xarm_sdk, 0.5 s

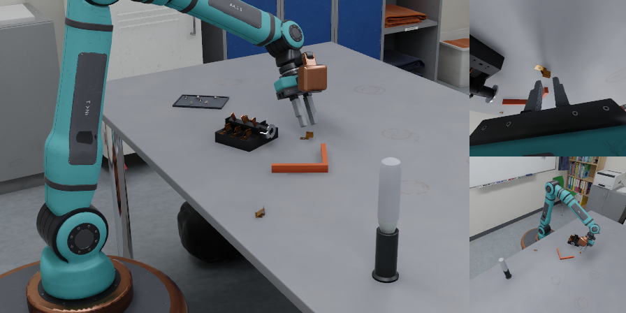R 552 -393 46, -28 -44 -85, 86 -51 -2, 21. Base. Camera -1161 -1178 764, 79 47 -40, 49 -87 -3
arm.set_servo_cartesian([552.3, -392.9, 46.3, -178.8, 31.8, 59.9])
arm.set_gripper_position(166)
base.move(0.0, 0.0, 0.0)

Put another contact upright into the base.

arm.set_servo_cartesian([547.2, -397.1, 45.7, -179.8, 10.7, 92.1])
arm.set_gripper_position(142)
